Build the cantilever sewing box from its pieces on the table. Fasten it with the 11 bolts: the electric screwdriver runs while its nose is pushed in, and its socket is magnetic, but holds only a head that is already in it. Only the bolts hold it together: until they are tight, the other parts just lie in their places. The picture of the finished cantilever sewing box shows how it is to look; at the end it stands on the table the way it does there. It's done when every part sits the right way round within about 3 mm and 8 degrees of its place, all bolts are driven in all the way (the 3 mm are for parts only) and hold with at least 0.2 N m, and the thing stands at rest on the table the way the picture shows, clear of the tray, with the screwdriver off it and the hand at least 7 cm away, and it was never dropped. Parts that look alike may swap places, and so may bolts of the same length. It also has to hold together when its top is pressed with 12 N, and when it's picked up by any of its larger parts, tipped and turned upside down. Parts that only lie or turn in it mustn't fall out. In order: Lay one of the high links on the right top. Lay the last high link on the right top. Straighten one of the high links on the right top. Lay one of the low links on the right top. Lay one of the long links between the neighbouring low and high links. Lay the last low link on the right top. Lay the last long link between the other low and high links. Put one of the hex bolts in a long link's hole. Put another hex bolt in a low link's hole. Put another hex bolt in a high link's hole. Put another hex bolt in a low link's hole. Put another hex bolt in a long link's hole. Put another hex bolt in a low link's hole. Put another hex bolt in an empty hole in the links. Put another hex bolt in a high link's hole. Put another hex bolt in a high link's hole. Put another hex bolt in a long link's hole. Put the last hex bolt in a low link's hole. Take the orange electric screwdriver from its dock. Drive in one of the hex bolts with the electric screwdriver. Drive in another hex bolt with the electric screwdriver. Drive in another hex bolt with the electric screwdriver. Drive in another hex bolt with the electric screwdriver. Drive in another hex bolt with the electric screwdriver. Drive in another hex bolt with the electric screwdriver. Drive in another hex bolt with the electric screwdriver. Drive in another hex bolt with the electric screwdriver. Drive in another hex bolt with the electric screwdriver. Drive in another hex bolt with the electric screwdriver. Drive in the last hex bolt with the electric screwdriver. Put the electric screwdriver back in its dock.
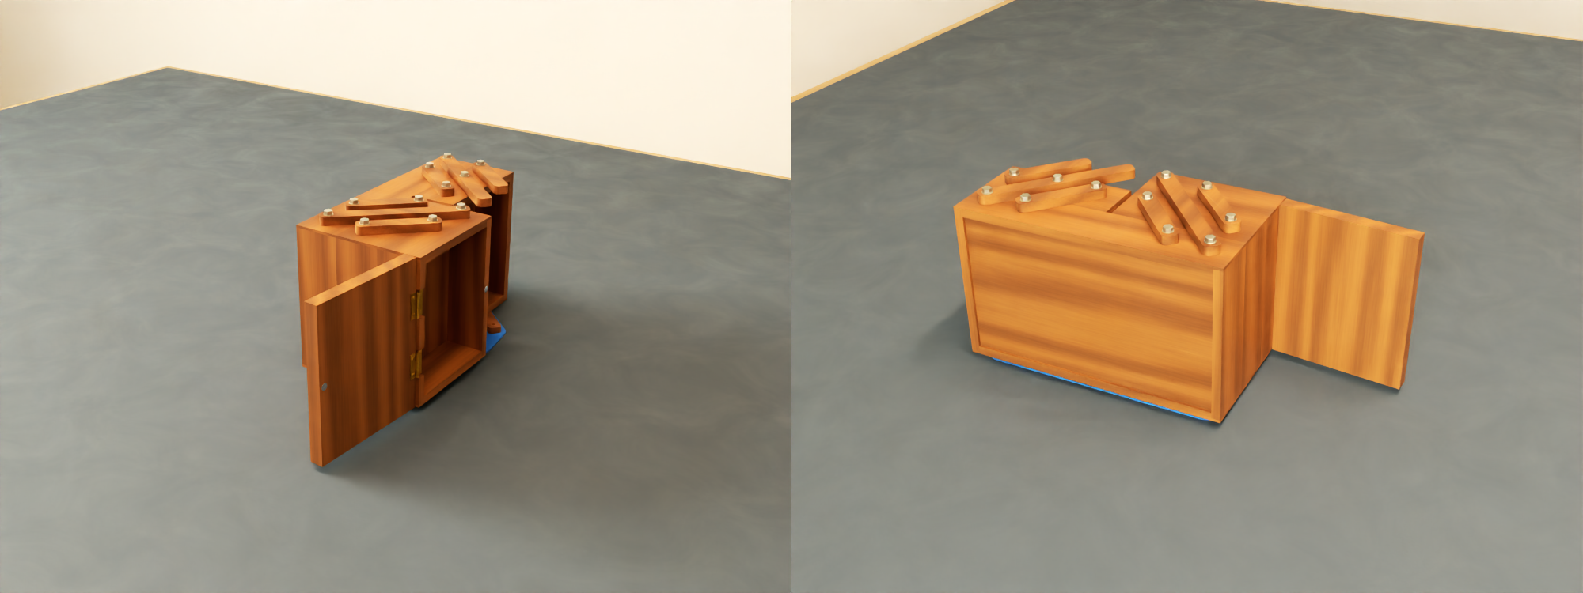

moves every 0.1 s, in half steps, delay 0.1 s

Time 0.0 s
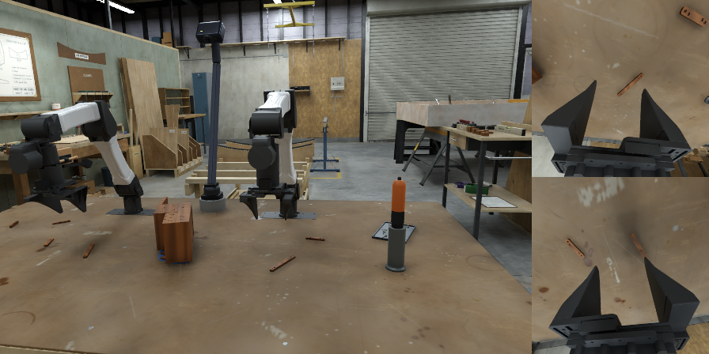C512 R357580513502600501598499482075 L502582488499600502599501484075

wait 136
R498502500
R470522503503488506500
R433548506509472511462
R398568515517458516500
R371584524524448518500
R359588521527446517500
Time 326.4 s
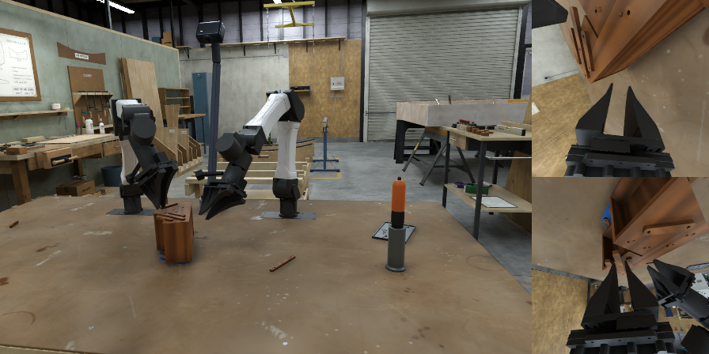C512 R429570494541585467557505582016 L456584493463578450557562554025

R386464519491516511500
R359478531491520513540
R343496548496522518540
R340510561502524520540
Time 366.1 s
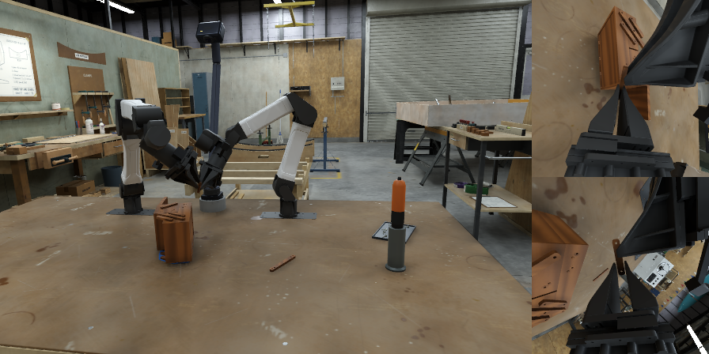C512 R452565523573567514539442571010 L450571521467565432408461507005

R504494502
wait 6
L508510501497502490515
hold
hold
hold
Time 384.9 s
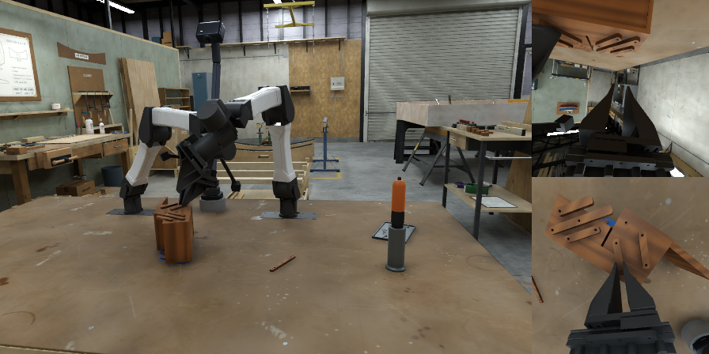C512 R442574510478591466422505562010 L443561482419557487516501401020

R487520507507498513500
R491522509511494513500
R495528516515494511500
R496532522519496508500
R494534526520502506500
R488530523515506507500
R480522516511506513500
R475518512506504517500
R475516510508500521500
R481520508508498519500
R495532508509500509500
R505542507510502503500
R511550511514500499500
R513550513516498499500
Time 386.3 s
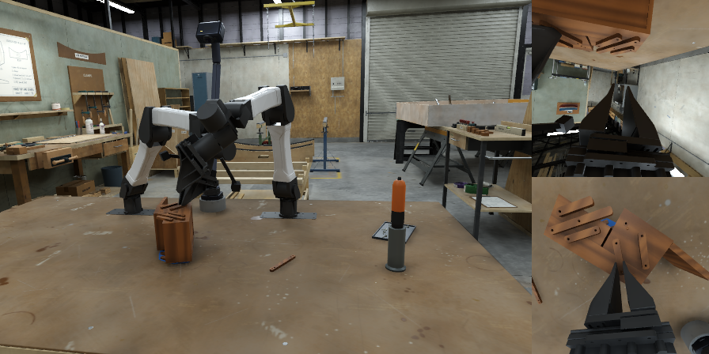C512 R442574510478591465422505562010 L443561482419557487516501401020

R509540511512500501500
R505532509510500503500
R505530509508500503500
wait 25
R505530509508500503515
R505530509508500503511
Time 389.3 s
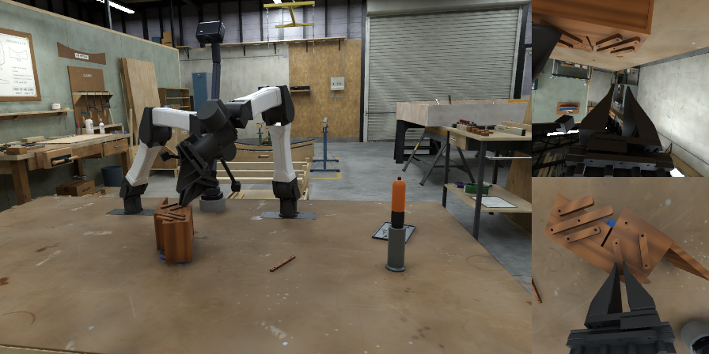C512 R442574510478591465422505562023 L443561482419557487516501401020

R503530506
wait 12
R503528506
hold
hold
hold
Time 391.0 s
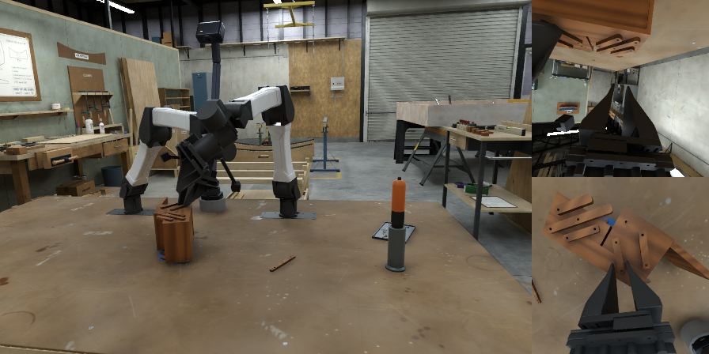C512 R442574510478591466422505562021 L443561483419557487516501401020

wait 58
R503522506 L498514502506498501500
R502490504500500496500 L533522491503486494500
R498460502493500489500 L574534479503470484505
R498448502491500487500 L616560479511458471500
R496442504491500485500 L654578482520448460500
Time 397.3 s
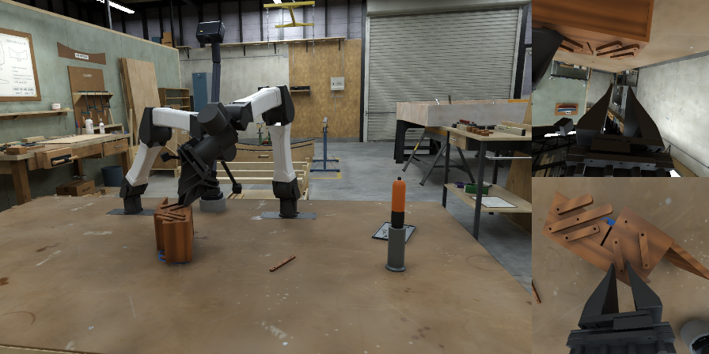C512 R442574510478591465422505562021 L447566481422561484522503402025

R491438507494508481500 L672592486529442452500
R485442511498518478500 L677606494537442445500
R487452509499532464500 L673600494539444445500
R489458507499548446500 L668586490539446445500
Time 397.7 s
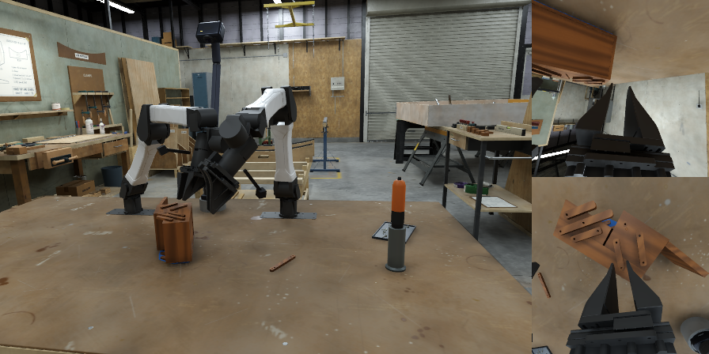C512 R441568510483592465426512566021 L472578477444578473549506413025

R470454503497566429500 L664584485539446445500
R450448501496580415519 L662578483537448447500
R427456505496592409500 L655568474533452453500
R415468510501598408500 L645568471526456460500
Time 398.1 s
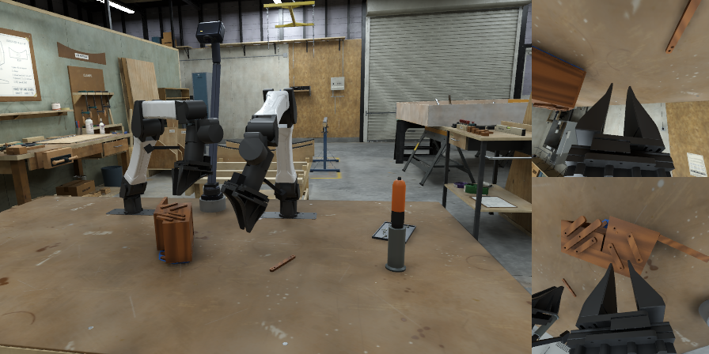C512 R432563510500594466458531585040 L493589473468592477568506427025

R416480512503600406500 L624574467521462468500
R422490513505600406500 L599580469516470475500
R429492511505600406500 L570582486516478481500
R431490510503600406500 L542578500515486487500
